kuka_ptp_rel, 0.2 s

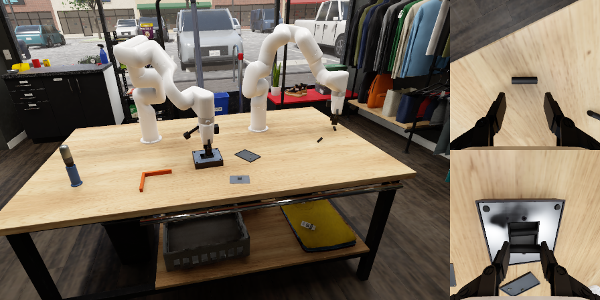R joints -3 21 45 123 -12 50 136, 401 -26 78, -16 -2 -99, -99 -5 16, 48. L joints -36 16 -39 132 16 37 -18, 181 764 65, -1 0 -100, 92 -38 0, 60. Camera 1522 -112 629, -88 14 -45, 17 98 -4

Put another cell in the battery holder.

R: PTP_REL {A1 0.00, A2 0.39, A3 -0.30, A4 0.83, A5 0.00, A6 -1.58, A7 0.24}
R: GRIP(44.4)
